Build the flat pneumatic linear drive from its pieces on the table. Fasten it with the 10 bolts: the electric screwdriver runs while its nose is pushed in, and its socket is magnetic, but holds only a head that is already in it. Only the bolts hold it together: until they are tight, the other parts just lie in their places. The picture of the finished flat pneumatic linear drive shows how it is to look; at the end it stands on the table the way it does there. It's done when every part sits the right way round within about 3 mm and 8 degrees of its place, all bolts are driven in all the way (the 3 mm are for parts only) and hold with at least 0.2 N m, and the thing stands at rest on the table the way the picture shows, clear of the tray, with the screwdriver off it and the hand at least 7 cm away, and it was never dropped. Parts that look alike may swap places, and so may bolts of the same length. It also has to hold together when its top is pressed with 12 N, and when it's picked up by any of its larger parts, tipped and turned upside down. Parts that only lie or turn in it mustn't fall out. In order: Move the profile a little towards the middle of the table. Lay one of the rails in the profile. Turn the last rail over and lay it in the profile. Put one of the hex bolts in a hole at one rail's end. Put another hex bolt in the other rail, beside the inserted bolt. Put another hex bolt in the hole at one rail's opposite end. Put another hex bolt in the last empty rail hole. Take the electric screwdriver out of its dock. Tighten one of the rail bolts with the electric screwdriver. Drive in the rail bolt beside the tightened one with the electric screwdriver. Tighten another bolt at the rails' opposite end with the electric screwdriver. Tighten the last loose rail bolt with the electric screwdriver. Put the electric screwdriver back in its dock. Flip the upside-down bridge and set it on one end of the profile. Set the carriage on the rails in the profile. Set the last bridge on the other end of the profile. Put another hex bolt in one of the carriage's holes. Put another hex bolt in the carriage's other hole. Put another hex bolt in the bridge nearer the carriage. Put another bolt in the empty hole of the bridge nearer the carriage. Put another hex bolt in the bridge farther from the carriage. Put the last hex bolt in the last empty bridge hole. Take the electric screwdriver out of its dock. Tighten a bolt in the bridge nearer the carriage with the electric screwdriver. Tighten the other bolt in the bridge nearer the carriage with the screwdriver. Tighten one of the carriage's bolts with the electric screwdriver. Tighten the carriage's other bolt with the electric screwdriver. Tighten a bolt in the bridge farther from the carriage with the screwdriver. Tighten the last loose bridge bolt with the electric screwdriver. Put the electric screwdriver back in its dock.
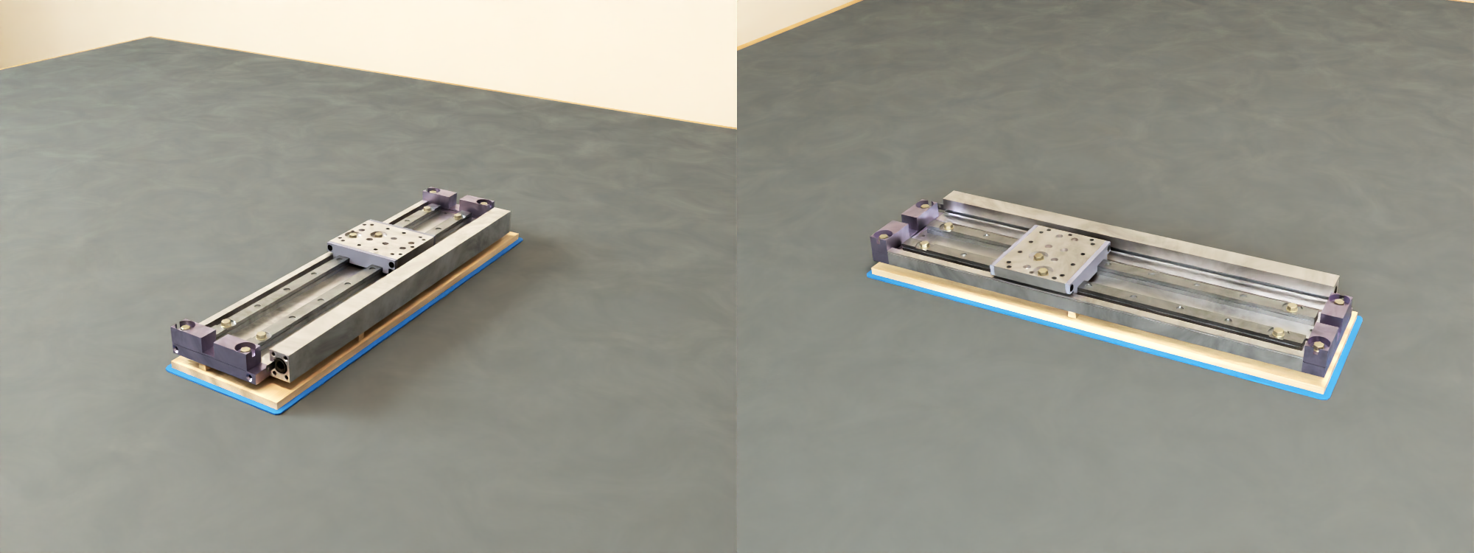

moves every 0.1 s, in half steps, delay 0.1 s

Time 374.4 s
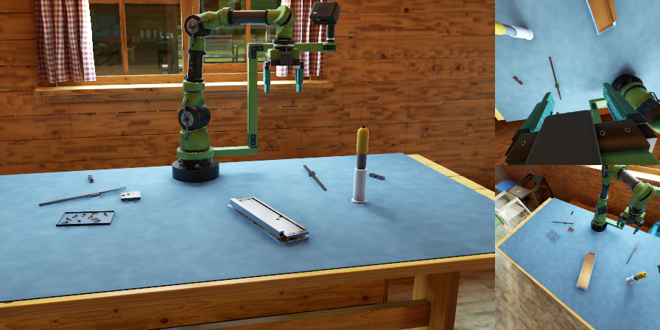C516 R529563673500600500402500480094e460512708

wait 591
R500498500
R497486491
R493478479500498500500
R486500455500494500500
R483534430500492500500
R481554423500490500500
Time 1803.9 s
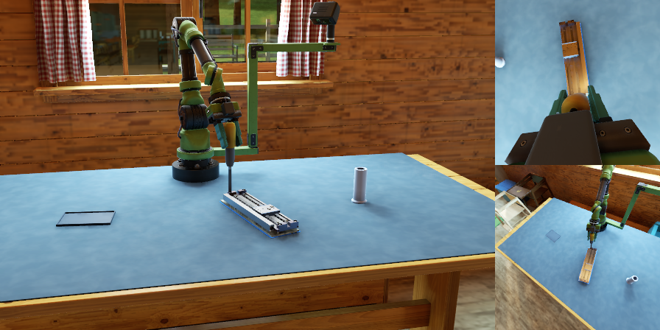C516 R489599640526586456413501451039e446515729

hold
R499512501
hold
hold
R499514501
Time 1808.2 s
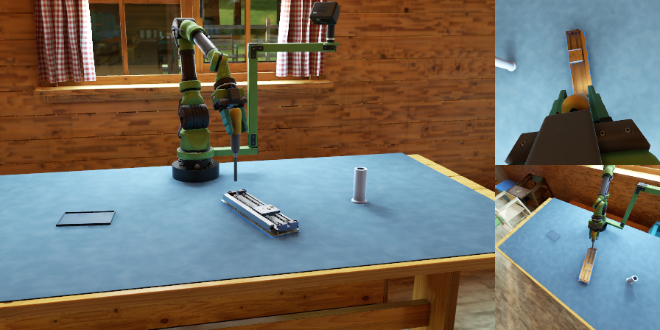C516 R495587640526586456413501450039e446515731

R598464494500498500500
R599466496
R599470496499498499500
R599476496
R599480496500498497500
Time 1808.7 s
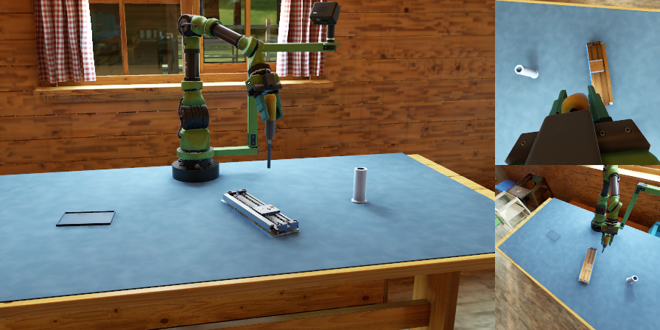C516 R522577639526586456414500449039e454512719

R602482496501496499500
R603486494
R603490494499498499500
R605494496499498499500
R606498497
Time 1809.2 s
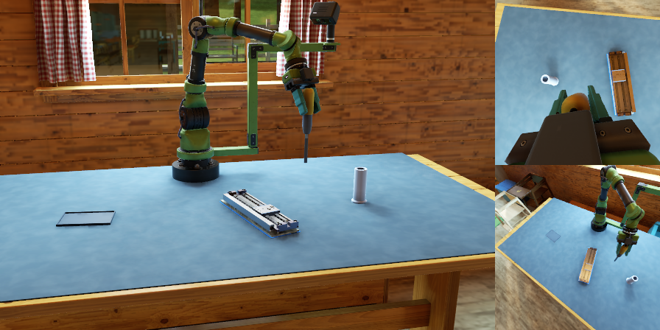C516 R550573639527586457415501448039e465514698

R606500494499498499500
R605500493
R599500496
R589502500500498500500
R568502501
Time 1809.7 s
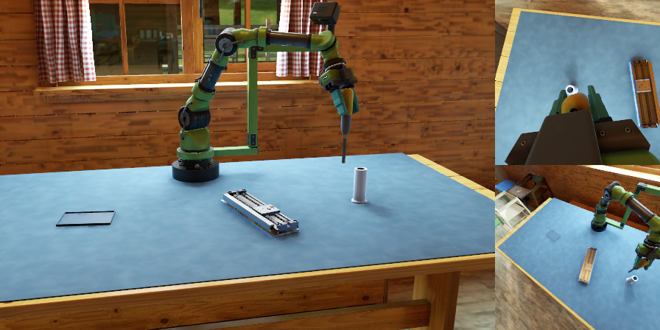C516 R579573638527586457415501447039e488526683

R544502499499498499500
R521500499
hold
hold
hold
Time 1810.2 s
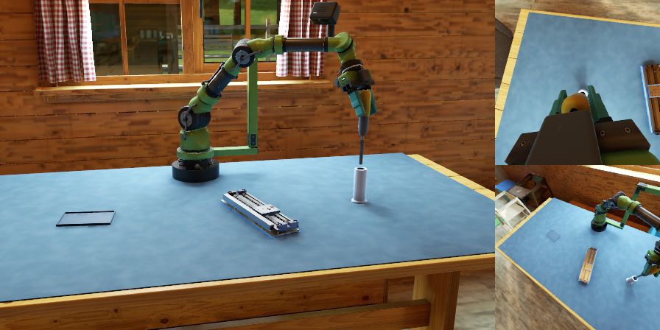C516 R589574639528586457416501446039e498533682

hold
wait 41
R501508501
R500522503500500497500
R500536503
R501544501
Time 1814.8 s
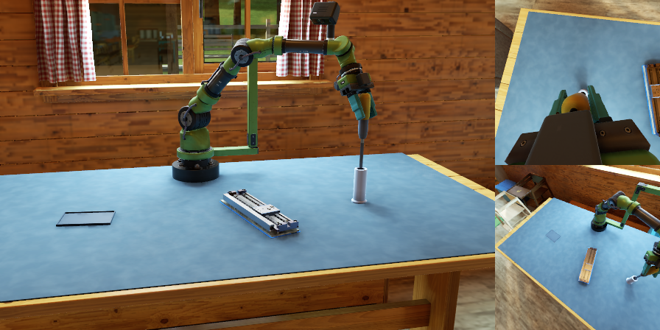C516 R589578639529586457416502446039e498532682

R503554500
R501560499
R501560499
R501558499
R500550500
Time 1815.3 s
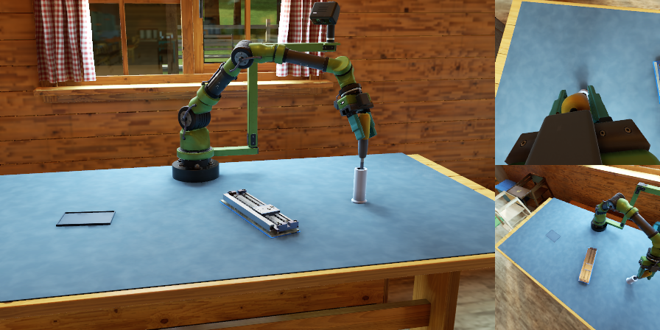C516 R590594639529586458416502446039e498534680

R500540500
R499530499
R499522501
R499510501
R501504501
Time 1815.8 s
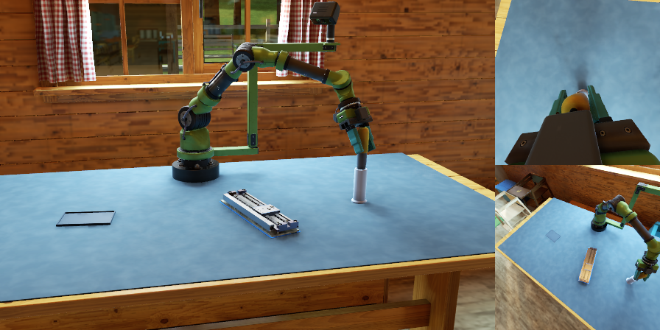C516 R590603639529586457416501446039e499535679

hold
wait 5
R504502501501498499527
hold
hold
hold
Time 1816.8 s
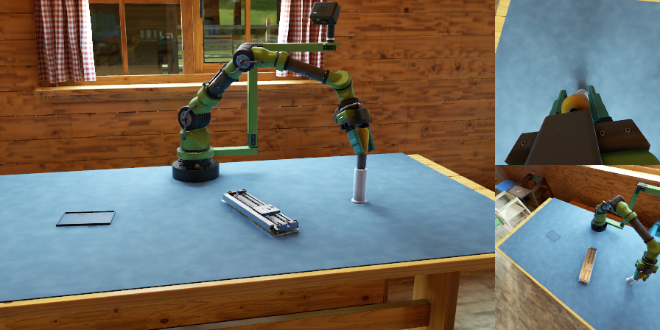C516 R590603639529586458416501445039e499536679

hold
R500500500
hold
hold
hold
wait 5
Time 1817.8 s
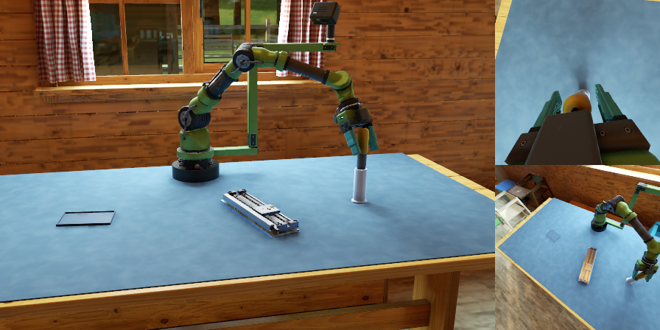C516 R590603639530586458416502445066e499536678

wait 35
R499498501
R497492503
R496484504
R496482504
R499484504
R499482504
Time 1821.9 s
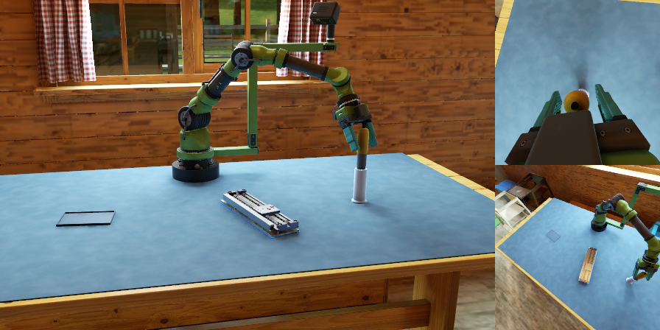C516 R589600640529586458416502445066e498534679

R497482506
R496482504
R494476506
R494460511
R493444515
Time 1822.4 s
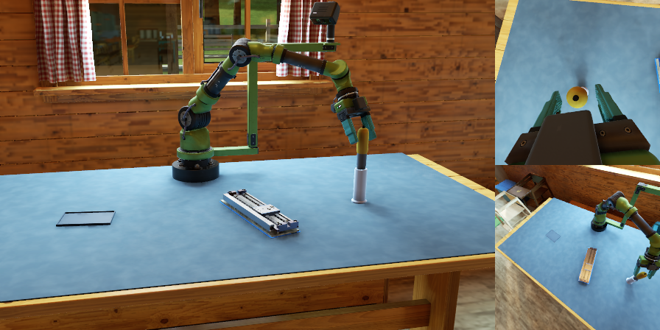C516 R588594641529586458416502445066e496532681

R490432515
R488432514
R491448511
R494468508
R496486504
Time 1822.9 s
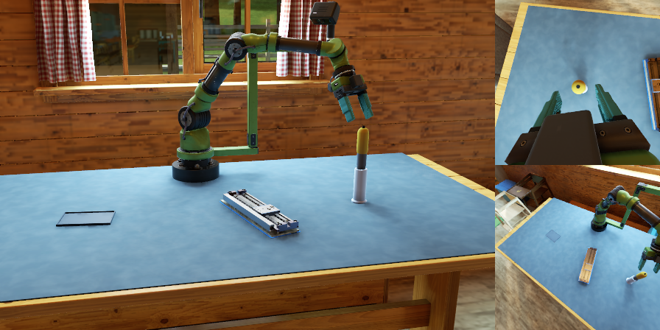C516 R586578645530586458416502445066e493528685

hold
hold
hold
hold
hold
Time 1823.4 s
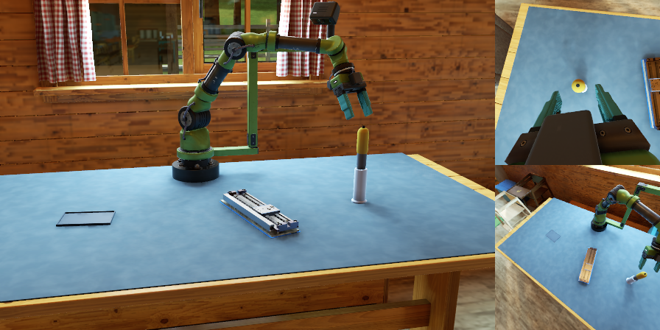C516 R585577645529586458416502445066e492527685

hold
hold
hold
hold
hold
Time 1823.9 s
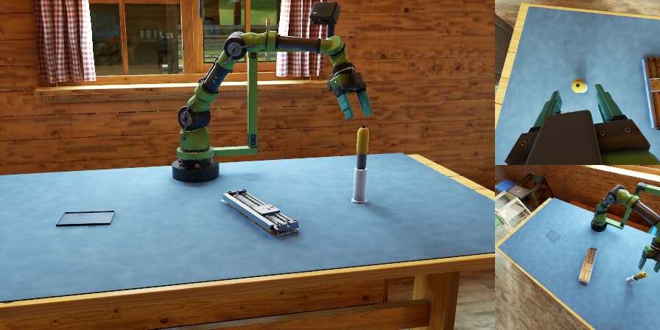C516 R585577645529586458416502445066e492527685

done
